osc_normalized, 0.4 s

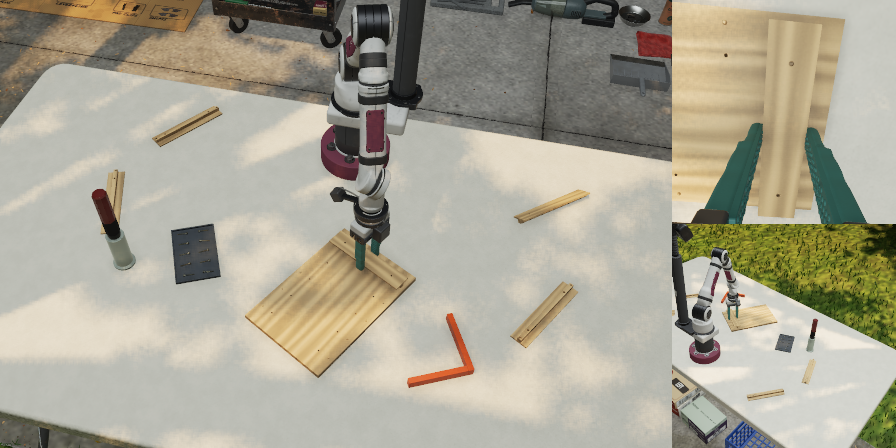R 325 97 32, 0 0 -100, -88 48 0, 38. Camera 1215 227 1241, -62 -14 -77, -23 97 1

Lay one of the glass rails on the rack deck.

[-0.006, -0.002, -0.024, 0.000, 0.000, 0.000, 0.30]
